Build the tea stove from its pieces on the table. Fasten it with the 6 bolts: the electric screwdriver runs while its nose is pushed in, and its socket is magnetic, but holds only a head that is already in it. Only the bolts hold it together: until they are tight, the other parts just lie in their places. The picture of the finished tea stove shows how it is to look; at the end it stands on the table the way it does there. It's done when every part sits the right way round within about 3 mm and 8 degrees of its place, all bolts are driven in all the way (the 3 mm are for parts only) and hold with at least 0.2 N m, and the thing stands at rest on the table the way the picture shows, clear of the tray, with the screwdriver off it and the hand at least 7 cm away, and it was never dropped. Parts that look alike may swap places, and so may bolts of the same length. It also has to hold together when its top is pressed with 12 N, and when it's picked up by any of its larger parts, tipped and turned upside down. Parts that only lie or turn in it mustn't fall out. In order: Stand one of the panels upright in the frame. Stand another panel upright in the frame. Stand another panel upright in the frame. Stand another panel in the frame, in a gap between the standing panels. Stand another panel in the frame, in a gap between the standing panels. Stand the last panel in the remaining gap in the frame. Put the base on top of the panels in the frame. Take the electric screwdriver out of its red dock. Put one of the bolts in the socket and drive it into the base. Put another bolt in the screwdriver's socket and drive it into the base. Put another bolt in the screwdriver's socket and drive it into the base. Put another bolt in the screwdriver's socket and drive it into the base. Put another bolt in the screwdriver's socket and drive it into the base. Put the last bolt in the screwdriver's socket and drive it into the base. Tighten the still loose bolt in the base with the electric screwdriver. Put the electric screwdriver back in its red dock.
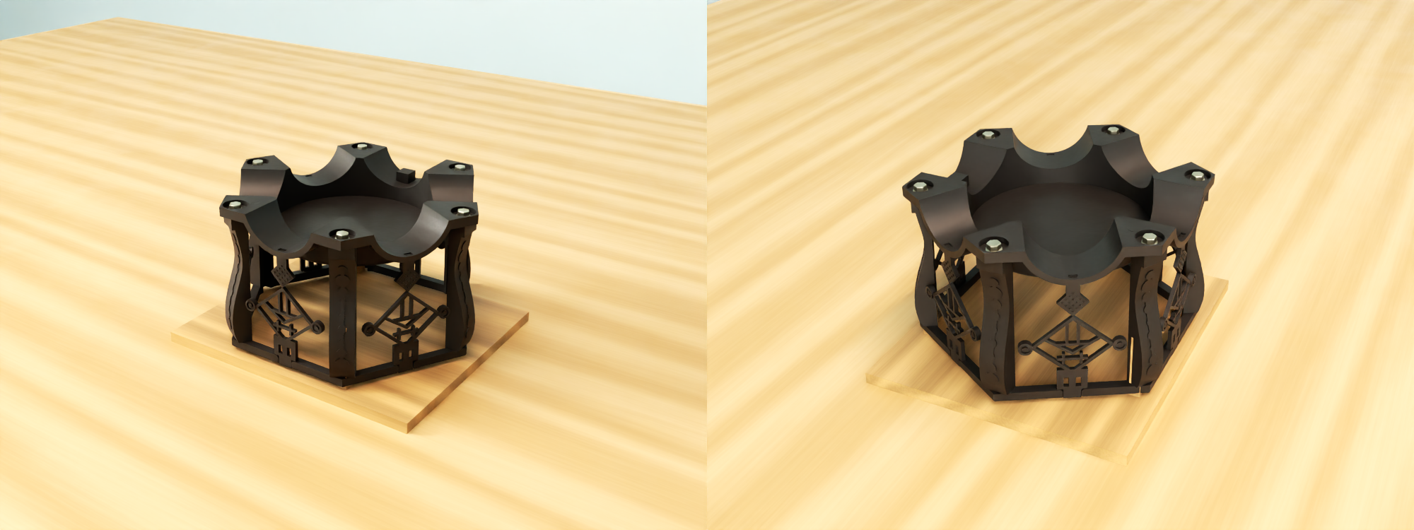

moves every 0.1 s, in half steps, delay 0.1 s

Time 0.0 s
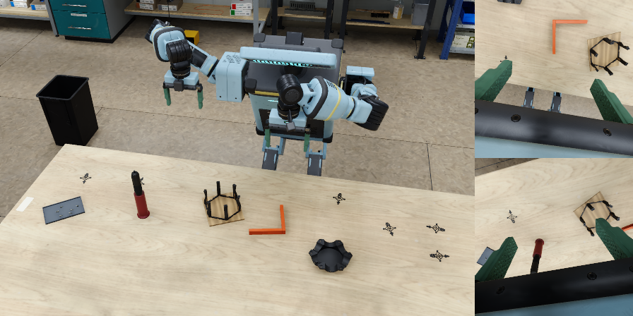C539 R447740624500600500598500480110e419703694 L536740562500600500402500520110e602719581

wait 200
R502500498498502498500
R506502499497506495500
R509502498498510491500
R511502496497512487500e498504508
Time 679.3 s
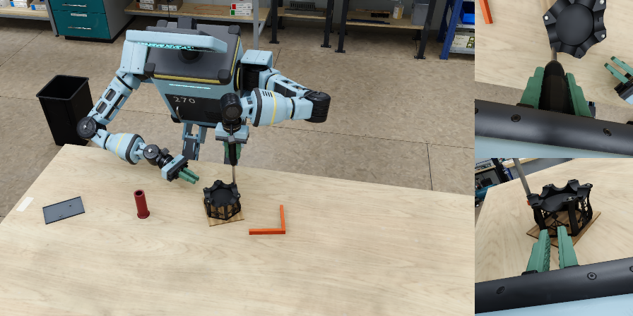C539 R454812602583516447446500416012e338795664 L491775594500600500402500521028e563735614

hold
Le495536493
L500506500
R500500500
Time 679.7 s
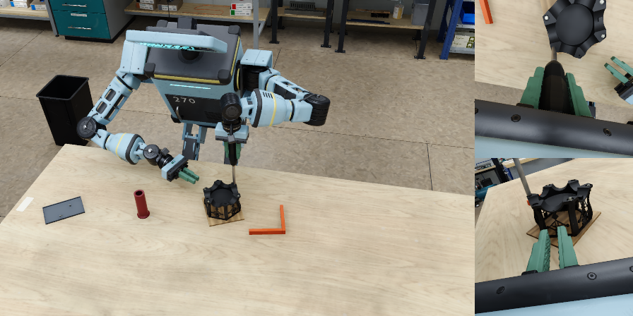C539 R454812602583516447446500416012e338795664 L491776594500600500402500521028e563738613

R494492507500494498500
R489484516499488496500
R477470534496478489500 L500506500
R463456552495468483500 L500508500
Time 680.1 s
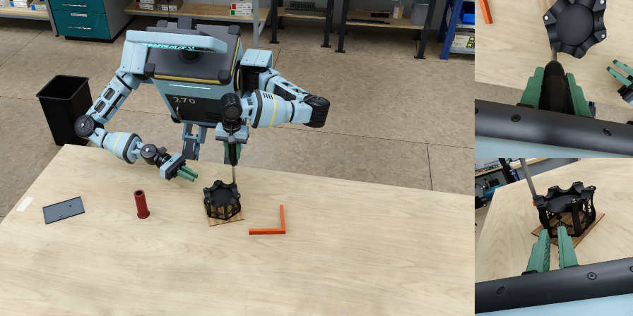C539 R452810605587513452452501413012e336793664 L491776594500600500402500521028e563739613

R453448562496462481500
R448444567494458478500
R443442570494454478500
R439440569495454476500
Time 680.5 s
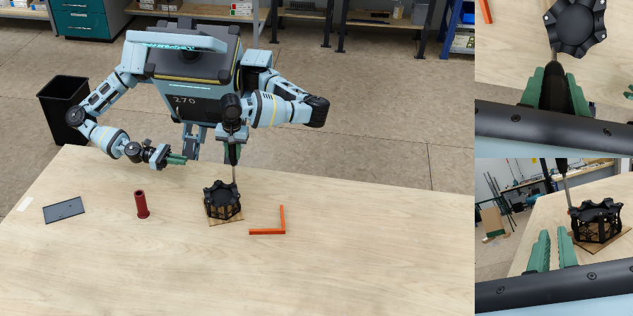C539 R441798619598498479479502402012e326787672 L491776594500600500402500521028e563739613

R437440569495454476500e471466521
R435448566496456481500
R433462548498464491500 L502508500
R430482524503472505500
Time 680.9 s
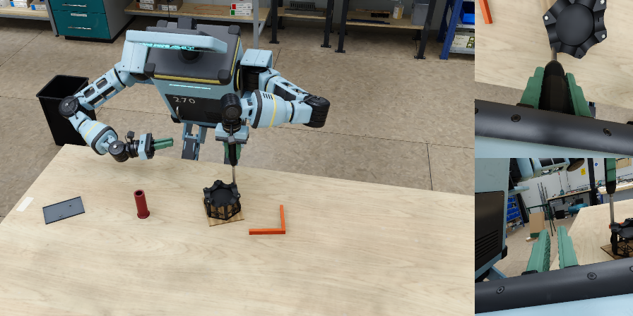C539 R428786634598484511511500401012e319779678 L491776594500600500402500521028e563739613

R424504493508484522500 L500506500
R421524467512496539500 L500506500
R417534455515502548500
R416540452514504552500e486444499
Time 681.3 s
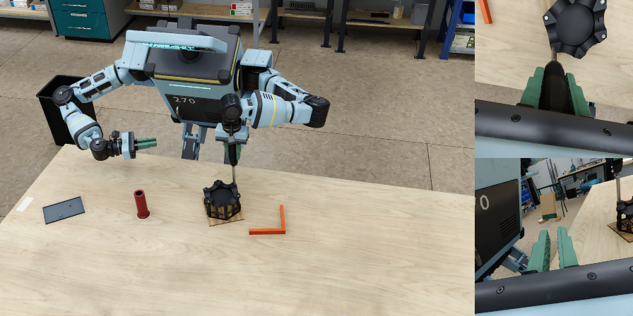C539 R411788632598503519519511402012e313769681 L491776594500600500402500521028e563740613

R418540453513506554500 L500508500
R416538452513506554500
R416540452513506554500
R414540450513506554500
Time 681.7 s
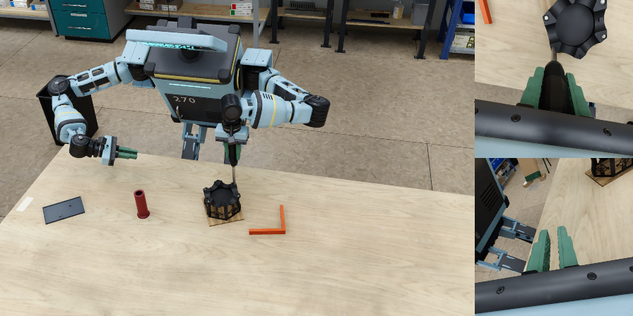C539 R392797621590539517507527404012e311759681 L491776594500600500402500521028e563739613

R413540447512510551500
R411538447508514551500
R411538447504518552500e504470482
R409536447500522551500
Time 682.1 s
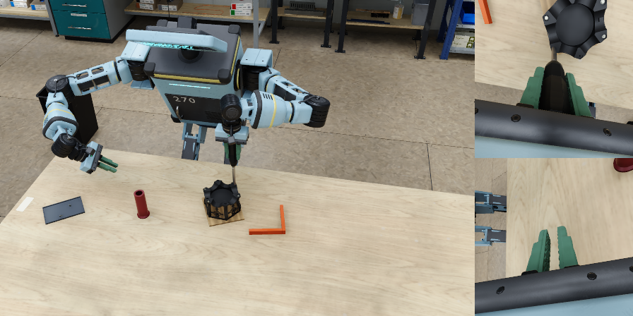C539 R372806610571569515486534407012e312753675 L491776594500600500402500521028e563739613

R409534447498524551500
R408536449500524551500
R408534449500524551500 L500508500
R408530449498524551500
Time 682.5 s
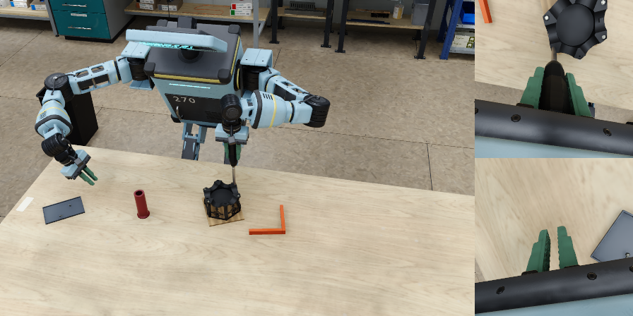C539 R351813599541591505458524413012e313749671 L491776594500600500402500520028e563739613

R410530451498524549500 L502506500500500500500
R416534452499522545500e520490461
R436534462499516535500
R458532475499510524500 L500508500
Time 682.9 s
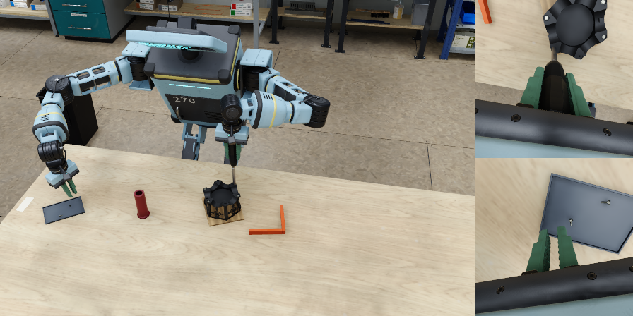C539 R332820589509600501438506422012e317746664 L491777594500600500402500520028e563740613

R480528488499504514500 L500506500
R497524495
R502514498
hold
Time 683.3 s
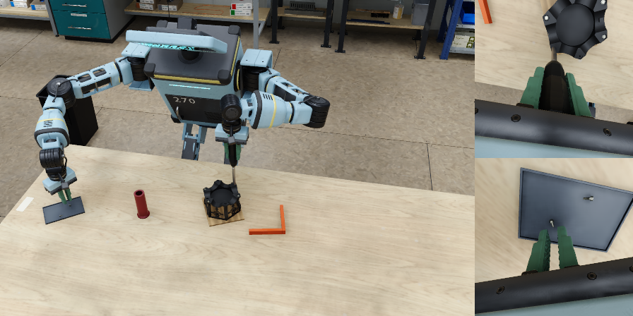C539 R328825587500600500435501424012e319748660 L491777594500600500402500520028e563740613

hold
hold
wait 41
R500502500
R500506500 L500504500
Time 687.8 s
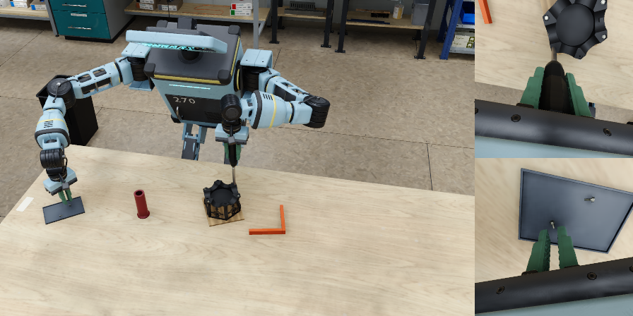C539 R328826587500600500435500424012e319748660 L491777594500600500402500520028e563740613

R500512500 L500502500
R500516498 L500500500
R500516498500498500500 L500498500
R500512498 L502496500
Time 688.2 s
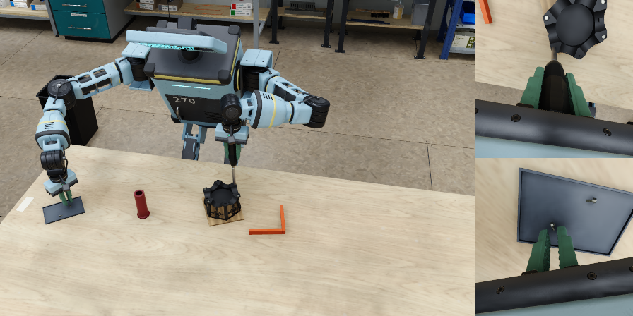C539 R328828587500600500435500424012e319749660 L491776594500600500402500520028e563740613

R500508500 L502492500
R500504502498500500488 L502490500
R500502502 L502486502
R500502502500500500500 L500488502
